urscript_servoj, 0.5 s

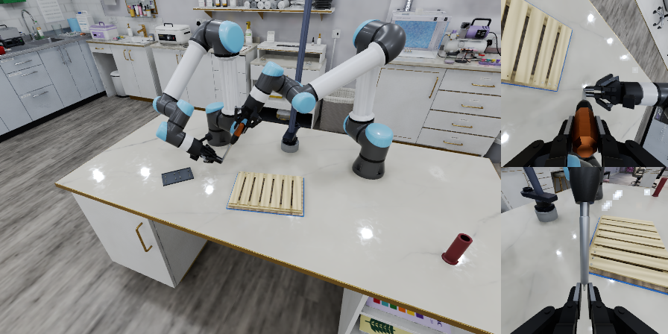R joints -20 2 131 90 59 28, 365 -256 101, -39 68 -62, 87 50 0, 10. L joints 53 6 110 146 87 -96, 306 -153 261, 26 -44 -86, 43 -75 51, 29. Camera 1223 292 805, -73 -32 -60, -39 92 -3
servoj([-0.3418, 0.0364, 2.2868, 1.5628, 1.0376, 0.4907]) # right
rq_move(226) # right
servoj([0.9277, 0.1043, 1.9121, 2.5471, 1.5182, -1.6756]) # left
rq_move(169) # left

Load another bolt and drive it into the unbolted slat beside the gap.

servoj([-0.3555, 0.0343, 2.2703, 1.5384, 1.0470, 0.4793]) # right
rq_move(225) # right
servoj([0.9262, 0.0993, 1.9135, 2.5471, 1.5166, -1.6768]) # left
rq_move(225) # left
